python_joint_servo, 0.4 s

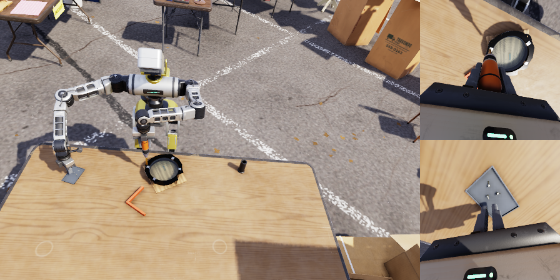R joints 85 64 -105 76 -89 69 -125, 473 -451 42, 3 -2 -100, 68 73 1, 10. L joints 105 10 -91 83 -76 94 -100, 434 -18 251, -1 0 -100, -10 99 1, 37. Torso joints 369. Base. Camera 1431 153 1396, -67 12 -73, 5 99 12
right.servo_j([1.485, 1.119, -1.833, 1.323, -1.550, 1.209, -2.181])
right.gripper.move(0.010)
left.servo_j([1.828, 0.167, -1.584, 1.451, -1.321, 1.632, -1.747])
left.gripper.move(0.037)
torso.move(0.369)
base.move(0.000, 0.000, 0.000)

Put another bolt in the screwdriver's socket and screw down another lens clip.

right.servo_j([1.437, 1.111, -1.843, 1.335, -1.566, 1.155, -2.150])
left.servo_j([1.830, 0.167, -1.582, 1.451, -1.320, 1.634, -1.747])
left.gripper.move(0.027)
